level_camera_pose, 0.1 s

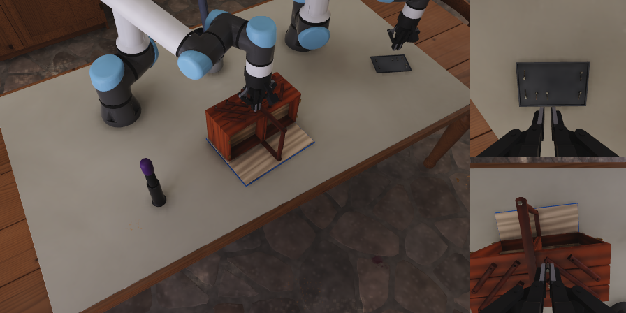R 69 899 792, 0 100 0, -87 0 -49, 5. L 669 1040 1237, -1 100 0, -100 -1 -8, 10. Camera 1119, 0 83 55, 100 0 0
R517725448500600500413500451005 L667760559499600500400499492010

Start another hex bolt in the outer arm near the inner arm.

R517725448500600500413500451000 L667761559499600500400499492010
